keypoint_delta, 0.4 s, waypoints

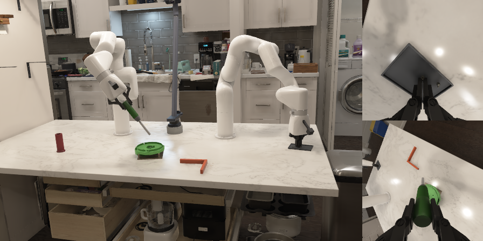R -282 311 1666, 58 80 -17, -79 50 -35, 30. L 580 575 1750, 0 100 0, -96 0 -28, 2. Camera 603, -1 24 97, 100 5 0

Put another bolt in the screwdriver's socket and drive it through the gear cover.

R500500500492504497507494504 L492465495501499503492500499
